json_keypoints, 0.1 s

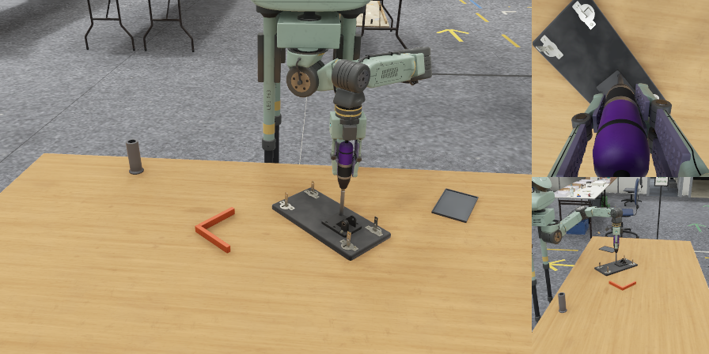R 680 111 170, 0 1 -100, -10 100 1, 36. Base. Camera 1822 23 788, -86 -9 -50, -10 100 -1
{"arm": {"points": [679.9, 110.3, 289.8, 682.4, 83.7, 169.5, 676.9, 139.0, 170.0]}, "base": [0.0, 0.0, 0.000]}

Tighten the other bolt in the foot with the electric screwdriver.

{"arm": {"points": [680.4, 110.4, 286.0, 681.6, 91.3, 165.8, 677.7, 131.6, 166.2]}}
